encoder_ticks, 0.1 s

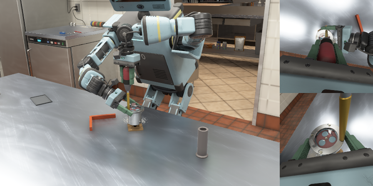R joints 91 -1 -73 62 -68 58 -69, 481 200 95, -31 81 -49, 93 36 0, 90. L joints 144 39 -109 99 109 -85 56, 518 205 244, 0 0 -100, 2 -100 0, 36. Torso joints 387. Base. Camera 1440 1010 630, -73 -59 -34, -62 79 -3
3078,2035,1214,2750,1270,2713,1266,90,3684,2497,810,3171,3287,1076,2689,36,387,0,0,2048

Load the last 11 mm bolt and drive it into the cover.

3079,2032,1212,2745,1268,2713,1265,78,3680,2499,809,3172,3287,1079,2687,26,387,0,0,2048
